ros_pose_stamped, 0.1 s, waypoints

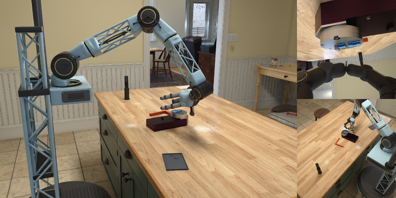R 695 -91 890, -3 86 -52, -99 6 15, 0, tips 0 -13 158, 30 114 166, 0 10 160, -30 114 166. Camera -14 -1526 1362, 32 91 -26, 94 -33 0
pose: {position: {x: 0.6952, y: -0.0908, z: 0.8900}, orientation: {x: -0.569, y: 0.659, z: 0.383, w: 0.309}}
gripper: {position: 0.0000}
thumb: {thumb_x: 0.0000, thumb_y: -0.0128, thumb_z: 0.1583}
index: {index_x: 0.0303, index_y: 0.1143, index_z: 0.1657}
middle: {middle_x: 0.0000, middle_y: 0.0097, middle_z: 0.1602}
ring: {ring_x: -0.0303, ring_y: 0.1137, ring_z: 0.1660}

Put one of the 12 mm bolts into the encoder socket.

pose: {position: {x: 0.7006, y: -0.0802, z: 0.8853}, orientation: {x: -0.530, y: 0.653, z: 0.398, w: 0.368}}
thumb: {thumb_x: 0.0000, thumb_y: -0.0115, thumb_z: 0.1574}
index: {index_x: 0.0303, index_y: 0.1180, index_z: 0.1625}
middle: {middle_x: 0.0000, middle_y: 0.0080, middle_z: 0.1601}
ring: {ring_x: -0.0303, ring_y: 0.1138, ring_z: 0.1659}
